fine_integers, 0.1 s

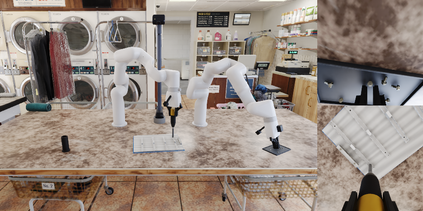R 338 91 190, 0 0 -100, -57 -82 0, 36. L 497 723 32, 25 23 -94, -67 74 1, 8. Camera 1715 -6 627, -96 0 -27, 0 100 0
33763,9145,18959,-29961,9434,34,3584,49665,72329,3162,-10135,26226,1858,800

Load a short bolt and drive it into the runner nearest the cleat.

33759,9136,19858,-29931,9422,39,0,49676,72334,3162,-10131,26223,1862,900
